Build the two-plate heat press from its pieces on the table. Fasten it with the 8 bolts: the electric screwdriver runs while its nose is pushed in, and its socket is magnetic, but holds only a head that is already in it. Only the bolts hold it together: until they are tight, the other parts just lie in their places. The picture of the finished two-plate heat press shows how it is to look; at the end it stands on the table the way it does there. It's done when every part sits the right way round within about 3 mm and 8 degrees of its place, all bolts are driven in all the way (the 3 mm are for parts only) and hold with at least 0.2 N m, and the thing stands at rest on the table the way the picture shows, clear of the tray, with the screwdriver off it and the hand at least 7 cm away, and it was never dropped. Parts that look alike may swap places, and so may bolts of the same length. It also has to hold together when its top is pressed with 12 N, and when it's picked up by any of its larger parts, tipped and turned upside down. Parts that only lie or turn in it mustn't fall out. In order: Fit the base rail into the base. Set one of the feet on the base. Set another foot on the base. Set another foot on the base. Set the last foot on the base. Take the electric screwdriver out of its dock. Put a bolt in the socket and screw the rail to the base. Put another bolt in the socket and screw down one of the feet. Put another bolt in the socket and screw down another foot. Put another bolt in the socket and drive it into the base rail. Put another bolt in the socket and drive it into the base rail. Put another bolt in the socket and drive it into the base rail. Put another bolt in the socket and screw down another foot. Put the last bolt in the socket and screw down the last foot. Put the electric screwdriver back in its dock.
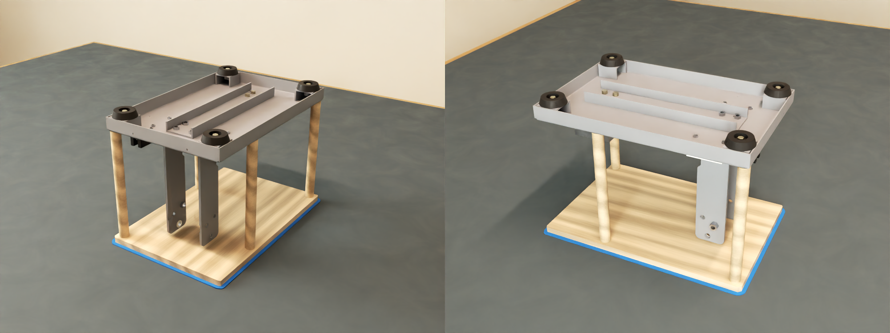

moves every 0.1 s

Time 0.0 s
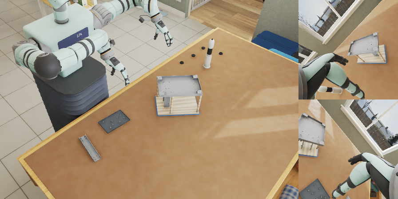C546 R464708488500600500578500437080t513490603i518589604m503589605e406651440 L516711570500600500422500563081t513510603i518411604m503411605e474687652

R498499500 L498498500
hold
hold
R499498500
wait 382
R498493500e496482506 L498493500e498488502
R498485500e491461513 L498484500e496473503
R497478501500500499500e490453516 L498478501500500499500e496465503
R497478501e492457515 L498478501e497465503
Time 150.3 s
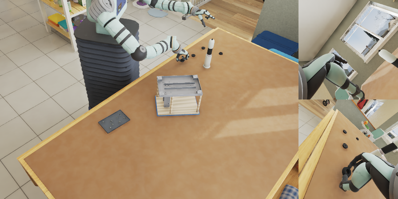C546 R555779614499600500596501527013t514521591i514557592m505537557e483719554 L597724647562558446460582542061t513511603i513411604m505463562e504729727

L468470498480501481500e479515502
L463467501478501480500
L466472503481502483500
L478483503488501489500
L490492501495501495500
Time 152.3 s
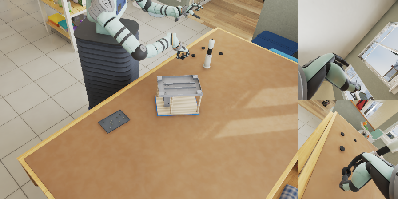C546 R555772614499600500596501527013t514521591i514556592m505537557e484716552 L580708648572513432491599509037t513495604i513427605m505463562e493736728

R499482500 Lt500486500i500513500
R499482500 Lt500497500i500502500
R499483500 Lt501489498i501511498m500500499
R499482500 Lt502478494i503522494m500500497
R499482499 Lt503467489i504532488
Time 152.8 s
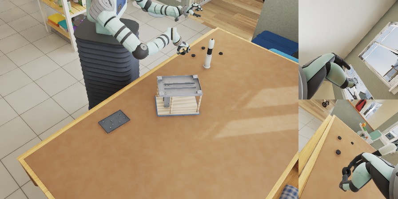C546 R555763614499600500596501527013t514521591i514556592m505537557e486713550 L580708648572513432491599509012t513478603i514445604m505463561e493736728

R499482500 Lt503472489i504526489m500500497
R499482500 Lt498513504i497486505m500500502
R499482500 Lm500500503
R499483500 L497497500499500499500
R499483500 L493494500498500497500
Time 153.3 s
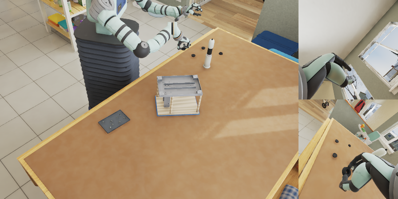C546 R555754614499600500596501527013t514521591i514556592m505537557e487709548 L580708648572513432491599509011t512477604i513444605m505463562e493736728

R499482499 L488492501496501495500
R499481500 L483491501493502493500i500499500
R499482500 L484499495493501493500
R499482500 L493514484496501496500
R499482500 L501527475
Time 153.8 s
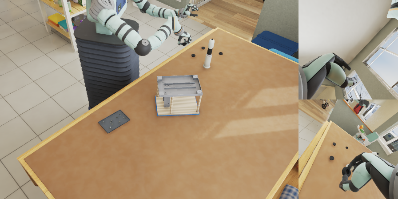C546 R555745614499600500596501527013t514521591i514556592m505537557e489704547 L574708645572499430501600500015t512481604i513442605m505463562e491739725

R500482499 L503533470
R499482499 L503535469
R498483500 L503534469
R499483500 L502533471
R499484500 L501531474
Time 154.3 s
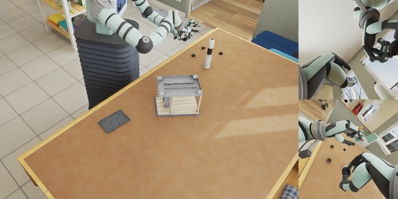C546 R555736614499600500596501527013t514521591i514556592m505537557e491700546 L576727629571498430502600499015t512481604i513442605m505463562e495741710

R499488500 L501524479
L501515486
L500508492
hold
L499499500
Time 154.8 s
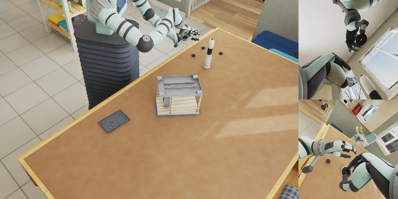C546 R555733614499600500596501527013t514521591i514556592m505537557e491698546 L577736621571499430501600499015t512481604i513442605m505463562e497740701

hold
hold
hold
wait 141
L497498503500504500500
L495497506500509500500
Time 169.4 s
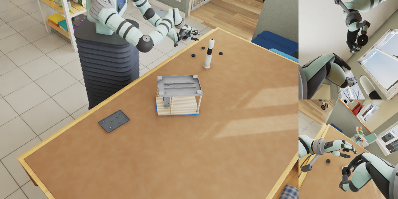C546 R555733614499600500596501527013t514521591i514556592m505537557e491698546 L576736622568499427501600500015t512481604i513442605m505463562e497740702

L493496509500514500500
L492495511500517500500
L491495512500518500500
L490496511500519500500
L490496509500519500500
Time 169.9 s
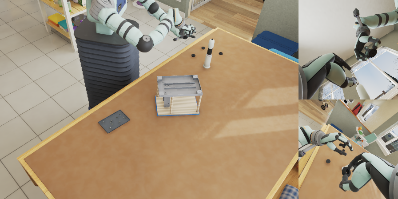C546 R555733614499600500596501527013t514521591i514556592m505537557e491698546 L572735627545499411500600499015t512481604i513442605m505463562e505733713

L490496507500518500500
L489496503500518500500
L488496500500519500500
L488496497500519500500
L487496495500518500500
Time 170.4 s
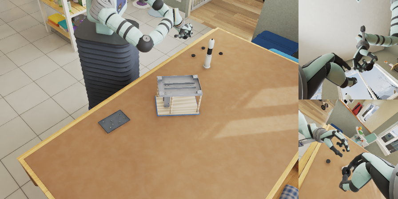C546 R555733614499600500596501527013t514521591i514556592m505537557e491698546 L564733628508500400499600499015t512481604i513442605m505463562e513726714

L486496494501518500500
L487496493501518500500
L488497490500516500500
L489497488500512499500
L491497486500507499500
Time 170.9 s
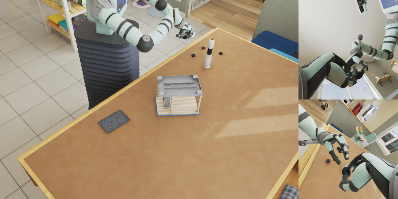C546 R555733614499600500596501527013t514521591i514556592m505537557e491698546 L558733623482500402500600500015t512481604i513442605m505463562e518722705

L493497486500503500500
L495498487500501500500
L496498489
L497498493
hold
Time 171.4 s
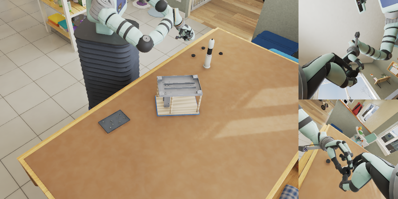C546 R555733614499600500596501527013t514521591i514556592m505537557e491698545 L556733617479500402500600500015t512481604i513442605m505463562e519722699

hold
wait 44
L498497501
L498497502
L498497502500501500500
hold
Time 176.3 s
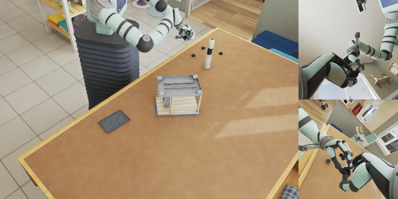C546 R555733614499600500596501527013t514521591i514556592m505537557e491698546 L556732617478500402499600500015t512481604i513442605m505463562e519722700

hold
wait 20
Lt501497500i500503500
Lt501495500i500505500
Li500505500
Lt500496500i500505500
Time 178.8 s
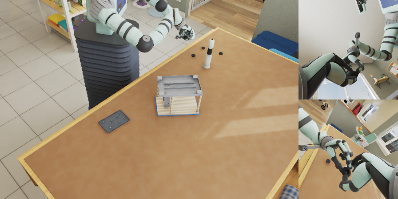C546 R555733614499600500596501527013t514521591i514556592m505537557e491698545 L555732617478500402500600500009t513476604i513446605m505463562e519721700

Lt500496500i500505500
Li501505500
Lt500496500i501506500
Lt500496500i501506500
Lt500496500i501506500
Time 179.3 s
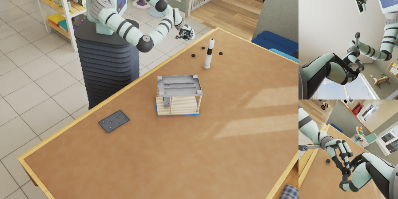C546 R555733614499600500596501527013t514521591i514556592m505537557e491698546 L555732617478500402500600500001t513471604i514453606m505463562e519721700

Lt500496500i501505499
Lt500499500i500503499
Lt500495498i500507497m500500498
Rt500502500i501497499 Li500506498m500500497
Lt500493498i501507498
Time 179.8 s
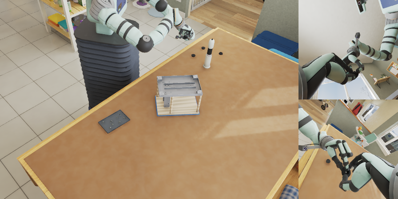C546 R555733614499600500596501527012t514521591i515556592m505537557e491698546 L555732617478500402500600500000t513471604i514455606m505463560e519721700

Lm500500497
Rt500502499 Lm500500497
hold
Lm500500498
hold
Lm500500499
hold
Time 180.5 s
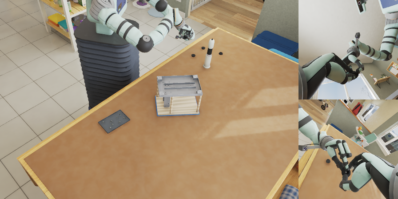C546 R555733614499600500596501527012t514521591i515556592m505537557e491698545 L555732617478500402499600500000t513471604i514455606m505463556e519721700

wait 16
Ri500498499
Rt500501500i500499500
Rt500499500i500501500
Rt500498500i500502500
Rt500497500i500503500 Li501506498
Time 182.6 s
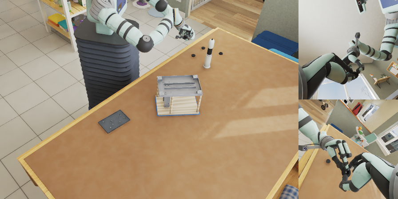C546 R555733614499600500596501527014t514520591i515557592m505537557e491698545 L555732617478500402500600500000t512471604i514455606m505463556e519721700

Rt500496500i500503500
Rt499495500i499506500m500500502 Lt501494498
Rm500500504
Rm500500504
Rm500500504
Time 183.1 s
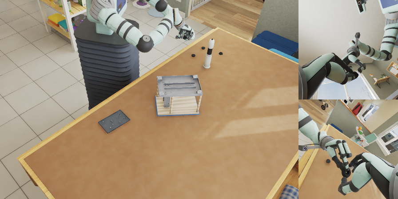C546 R555733614499600500596501527022t513515591i514563592m505536560e491698546 L555732617478500402500600500000t512471604i514455606m505463556e519721700

hold
hold
R499498500500503500500
R499498500500507499500
R499499500500511499500
R499499501500515500500e506497507
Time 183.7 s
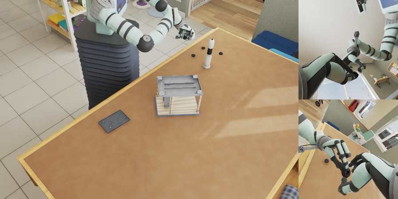C546 R555733614500600501598500517022t513515591i514564592m505536562e492698546 L555732617478500402500600500000t512471604i514455606m505463556e519721700

R499499501499517500500
R498499500499517500500
R498499500500517500500
R498499500500518500500
R499499500499518500500
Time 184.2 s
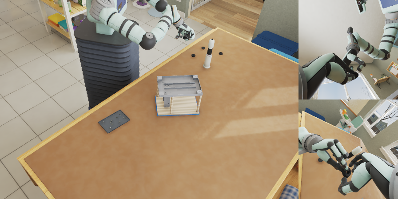C546 R555734614499600500599501484022t513515591i514564592m505536562e495697552 L555732617478500402500600500000t512471604i514455606m505463556e519721700

R499499501499517500500 Lt502494498
R499499500500517499500
R499499500500517499500
R499499500500517500500
R498499500499517500500
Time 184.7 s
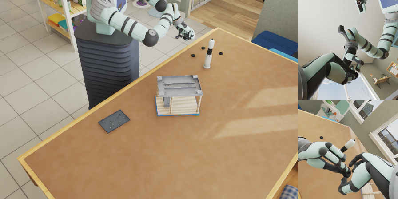C546 R555734614500600500588500453022t513515591i514564592m505536562e499697558 L555732617478500402500600500000t513471604i514455606m505463556e519721700

R498499500499516500500
R499499500500514500500
R499499500500510500500
Lt501494499
R498498500500501500500
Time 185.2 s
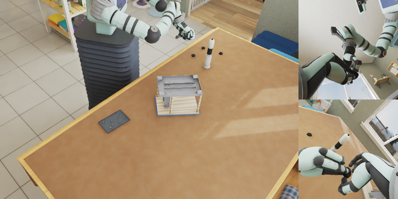C546 R555734613500600500576500435022t513515591i514564592m505536562e501696563 L556732617478500402499600500000t513471604i514455606m505463556e519721700

hold
hold
hold
hold
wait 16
Lt500493498
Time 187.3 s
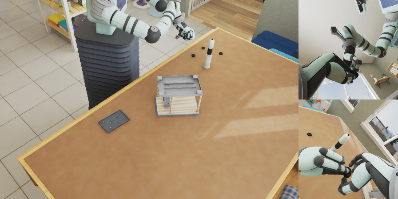C546 R555734614500600500576500435022t513515591i514564592m505536562e501696563 L555732617478500402500600500000t513471605i514456606m505463556e519721700

hold
hold
hold
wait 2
Lt502493498
Li501505498
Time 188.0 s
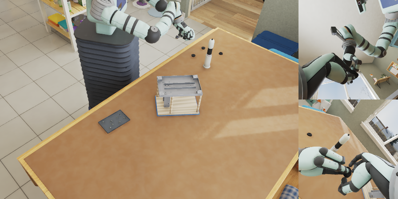C546 R555734614500600500576500435022t513515591i514564592m505536562e501696563 L555732617478500402500600500000t512471605i514455606m505463556e519721700

hold
hold
Lt501494498i501506498
hold
hold
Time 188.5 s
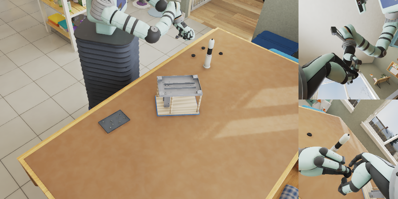C546 R555734614500600500576500435022t513515591i514564592m505536562e501696563 L555732617478500402500600500000t513470604i514455606m505463556e519721700

hold
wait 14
R499499500
R499500499t501502500i500498500
R499500499t501506500i500495500
Ri500495500
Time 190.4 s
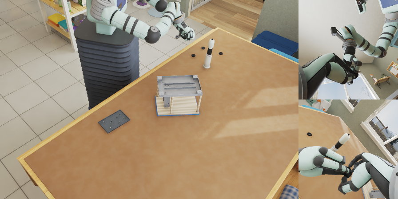C546 R555735613500600500576500435020t514516591i514562592m505536562e501696563 L555732617478500402500600500000t513470604i514455606m505463556e519721700

Ri500495500
Rt500498500i501495500
Ri501495500
Rt500499499i500499499
Rt500502499i500498499m500500498
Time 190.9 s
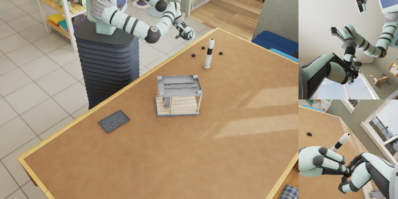C546 R555735613500600500576500435016t514517591i514556592m505536562e501696563 L555732617478500402500600500000t513470604i514455606m505463556e519721700

Rm500500497
Rt500503499i500497499
Rm500500497
hold
hold
Ri501497499
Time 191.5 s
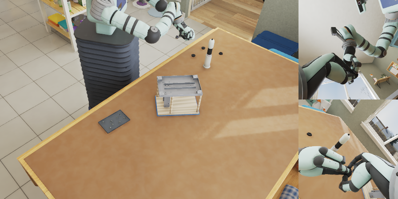C546 R555735613500600500576500435014t514520590i514556592m505537558e501696563 L556732617478500402500600500000t513470604i514455606m505463556e519721700

Rt500501500
hold
hold
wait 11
Ri500497499
hold
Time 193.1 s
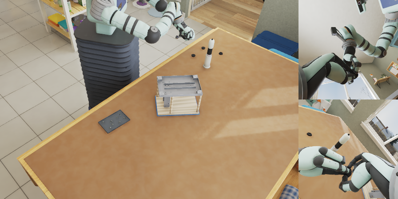C546 R555735613500600500576500435014t514520591i515556592m505537558e501696563 L556732617478500402500600500000t513470604i514455606m505463556e519721700

hold
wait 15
Lt500497499i500503499
Lt500501500i500499500
hold
Lt500502500i500498500
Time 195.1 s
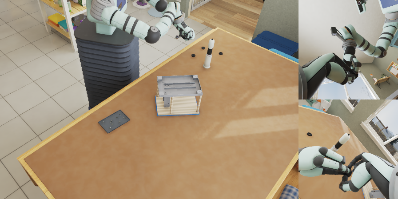C546 R555735613500600500576500435014t514520591i514556592m505537558e501696563 L555732617478500402500600500000t513471604i514454606m505463556e519721700

Lt501502500i500498500
Lt500503500i499496500
Lt500509500i499489500m500500502
Li499489500m500501503
Lt500505500m500501504
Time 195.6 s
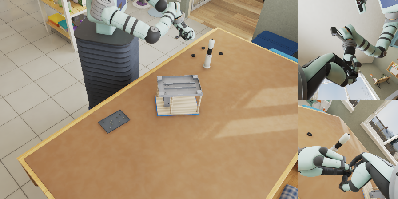C546 R555735613500600500576500435014t514520591i514556592m505537558e501696563 L555732617478500402500600500011t513478604i513445606m505463558e519721700

Lm500501503
Lm500500502
Lm500500502
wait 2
L499499503m500499501
L501499508
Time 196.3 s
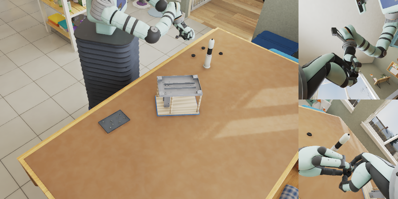C546 R555735613500600500576500435014t514520591i514556592m505537558e501696563 L556732618478500402499600500015t513480604i513441606m505464562e519722700

L503500513500499500500
L504500516500498499500
L507500516500494499500
L511500515500488500500
L514500512500484500500
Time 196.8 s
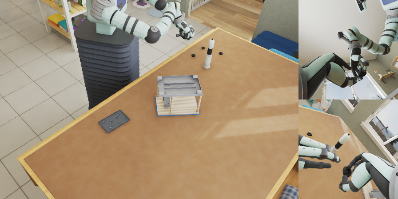C546 R555735613499600500576500435014t514520591i514556592m505537558e501696563 L560733626488500401500600500015t513480604i513441606m505463562e518722707

L515500509500483500500
L515501505500482500500
L515501500500482500500
L514501492500482500500
L513502484500482500500
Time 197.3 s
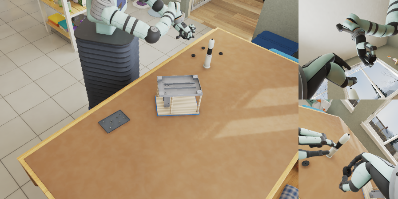C546 R555735613499600500576500435014t514520591i514556592m505537558e501696563 L571735626524500403500600500015t513480604i513441606m505463562e513727711

L512502479500482500500e493508481
L512502476500482500500
L510502478500484500500
L507501483500487500500
L503500490500492500500
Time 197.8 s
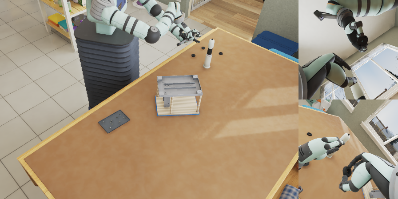C546 R555735613499600500576500435014t514520591i514556592m505537558e501696563 L578736616549500413500600500015t513480604i513441606m505463562e509731700

L500499496
hold
hold
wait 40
Rt500502499
hold
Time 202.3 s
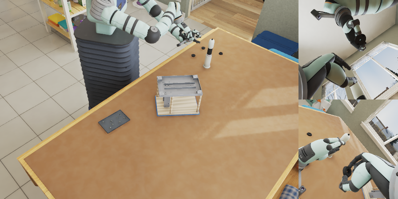C546 R555735613500600500576500435014t514520591i514556592m505537558e501696563 L578737615551500414500600500015t513480604i513441606m505463562e508732698

hold
hold
hold
Rt500501499
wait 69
Rt499500500
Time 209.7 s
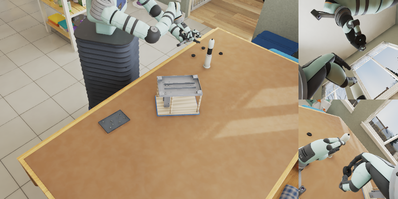C546 R555735613500600500576500435013t514520590i514556592m505537558e501696563 L578737615551500414500600500015t513480604i513441606m505463562e508732698

hold
hold
Ri501496499
Rt500501499
hold
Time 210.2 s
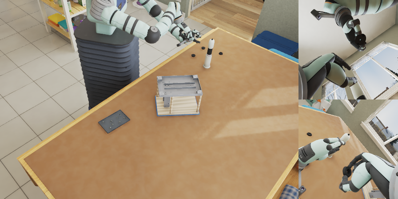C546 R555735613500600500576500435014t513519591i515556592m505537558e501696563 L578737615551500414500600500015t513480604i513441606m505463562e508732698

Ri500497499
hold
hold
hold
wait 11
Rt501501500
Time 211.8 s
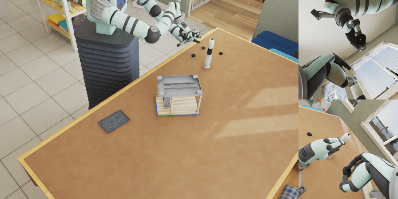C546 R555735613500600500576500435014t514520590i514556592m505537558e501696563 L578737615551500414500600500015t513480604i513441606m505463562e508732698

hold
hold
hold
hold
Rt499502499
hold
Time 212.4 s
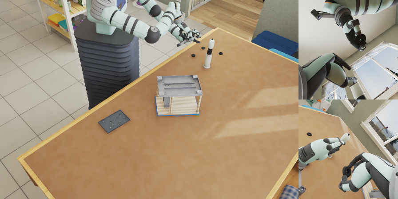C546 R555735613500600500576500435014t514520591i514556592m505537558e501696563 L578737615551500414500600500015t513480604i513441606m505463562e508732698

hold
hold
Rt500501499
hold
hold
hold
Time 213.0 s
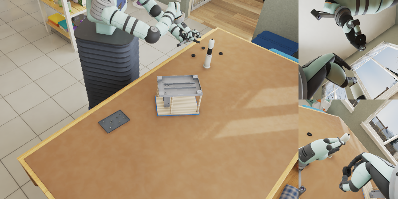C546 R555735613500600500576500435013t514520591i514556592m505537558e501696563 L578737615551500414500600500015t513480604i513441606m505463562e508732698

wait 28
B501501500
B507507500
B517517500
B527527499
B534534499
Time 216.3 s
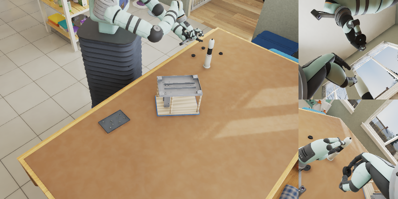C546 R560734616500600501576500435013t514520591i514556592m505537558e509696568 L583736618551500414501600500015t513480604i513441606m505463562e517731703

B539538499
B540539499
B537537499
B531531499
B522521499
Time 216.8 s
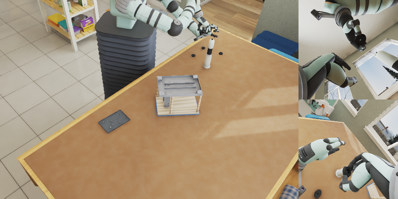C546 R589735632499600500576500435013t514520591i514556592m505537558e533696582 L612737634551500414500600500015t513480604i513441606m505463562e541732717

B511511499
hold
hold
hold
hold
